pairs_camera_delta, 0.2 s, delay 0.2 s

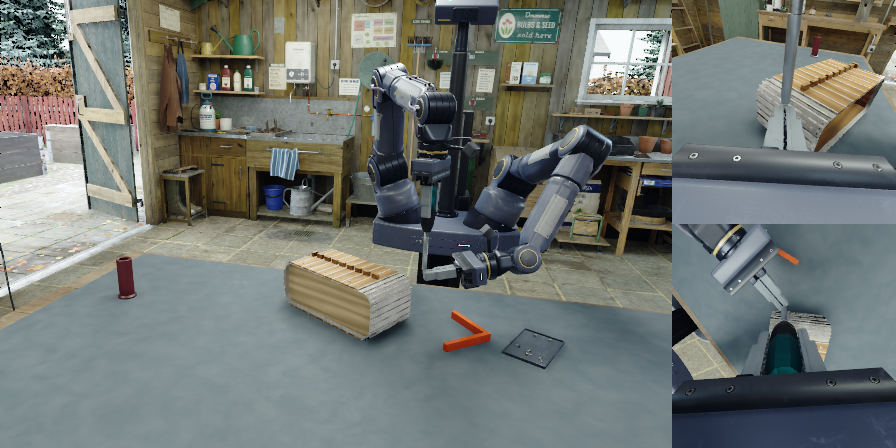R 211 -31 1064, -1 96 27, -53 22 -82, 31. L 218 120 1108, -99 16 2, -3 -27 96, 1. Base. Camera 567, 3 -96 -28

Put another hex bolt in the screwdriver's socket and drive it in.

R: position x=+0 y=+1 z=+0 rotation rx=+0.7 ry=-21.2 rz=-6.1 grip=-31 | L: position x=+1 y=+0 z=-1 rotation rx=+0.1 ry=+0.0 rz=+0.2 grip=-1 | base forward=+0 left=+0 turn_left=+0.0
